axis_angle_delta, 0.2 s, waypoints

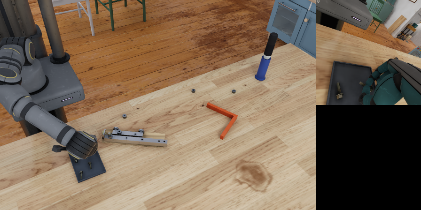R 474 96 17, -9 -17 -98, -76 64 -4, 0, tips 15 33 90, 16 46 90, 6 38 52. Base. Camera 1115 5 846, -62 36 -70, 49 87 1

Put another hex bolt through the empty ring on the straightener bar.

position: -0.3 2.5 3.5; rotation: -0.70 -0.31 -0.65 27.9; gripper: 0.1; thumb: 0.0 0.1 -0.1; index: 0.0 -0.3 -0.1; middle: 0.0 0.0 0.0
base: 0.0 -0.1 0.0
